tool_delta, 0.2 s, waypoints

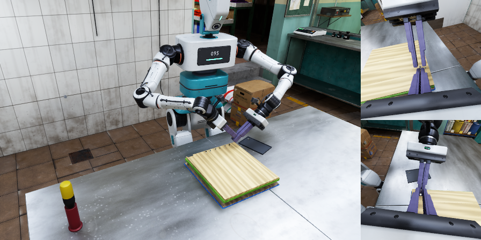R 266 668 1112, 65 71 27, 38 0 -93, 12. L 282 703 1117, -70 66 -29, -39 0 92, 2. Base. Camera 1555, 1 47 88, 100 -2 0

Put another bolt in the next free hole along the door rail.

R500500500 L500501501500500500502 B500500500
